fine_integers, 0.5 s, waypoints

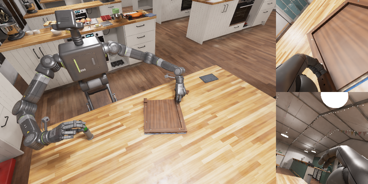R 560 -123 295, 12 91 -41, 32 35 88, 48, tips 15 15 124, 24 78 125, 6 79 125, -10 40 65, -22 39 59. L 447 566 42, -1 1 -100, -90 43 1, 38, tips 15 -19 124, 24 -72 125, 7 -72 125, -10 -43 56, -22 -42 51. Base. Camera 1009 15 850, -67 26 -69, 42 90 -7
55950,-12340,29498,-5235,-25146,-16647,4844,1521,1508,12388,2387,7839,12513,642,7866,12485,-952,4004,6545,-2155,3943,5920,44680,56567,4208,16681,-26557,-163,3835,1532,-1865,12448,2368,-7191,12540,668,-7210,12542,-986,-4283,5552,-2205,-4208,5070,0,0,0

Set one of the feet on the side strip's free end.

55918,-12371,29505,-5233,-25126,-16668,4854,1532,1597,12390,2309,7865,12503,639,7872,12481,-953,4012,6554,-2140,3940,5852,44639,56530,3934,16683,-26560,-155,2353,1643,-3573,12143,2271,-6307,12367,638,-6425,12329,-996,-4303,5529,-2141,-4131,5138,-1,17,2
